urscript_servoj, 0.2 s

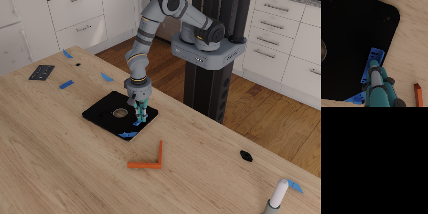R joints -58 71 45 109 -5 30 90, 494 58 808, 0 2 -100, -92 39 1, 7. Torso joints 744. Base. Camera 1124 755 1651, -56 -52 -64, -68 74 0
servoj([-1.0098, 1.2360, 0.7920, 1.9074, -0.0854, 0.5210, 1.5703])
rq_move(241)
set_torso([0.744])
set_base([0.000, 0.000, 0.0000])

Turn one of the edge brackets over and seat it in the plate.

servoj([-0.9935, 1.2266, 0.8110, 1.8932, -0.0675, 0.5323, 1.5420])
rq_move(244)
